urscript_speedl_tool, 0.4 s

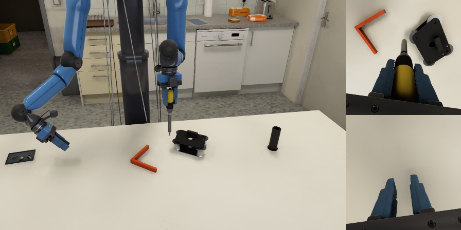R -469 730 1016, 66 75 3, 27 -20 -94, 26. L -10 545 1085, 3 99 -14, 92 3 40, 32. Base. Camera 802, 0 49 87, 100 -1 0

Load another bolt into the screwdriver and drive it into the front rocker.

speedl(in_tool([-0.135, -0.061, -0.100, 0.31, -0.46, -0.38]), a=5) # right
rq_move(185) # right
speedl(in_tool([-0.012, 0.078, 0.062, -0.07, 0.12, -0.01]), a=5) # left
rq_move(255) # left
set_base([0.000, 0.000, 0.000])
